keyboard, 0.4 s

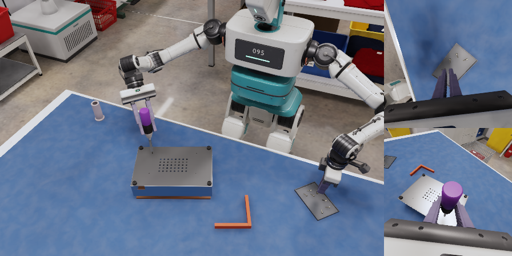R -206 872 889, 24 71 -66, -94 0 -34, 36. L 436 1051 728, -4 100 7, -38 5 -92, 8. Base. Camera 1111, -3 70 72, 100 5 0

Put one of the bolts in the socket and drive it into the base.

R> x36 L> d7 f18 s9 k3 e9 j1
